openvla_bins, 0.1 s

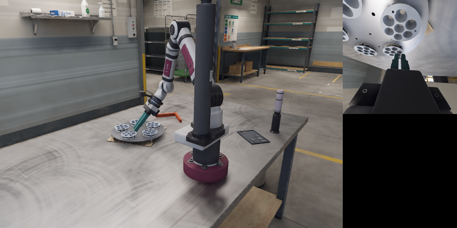R -166 67 1143, -59 81 5, 36 32 -87, 6. Camera 510, -1 -94 -33

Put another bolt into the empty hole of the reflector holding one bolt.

128 129 129 128 128 128 10
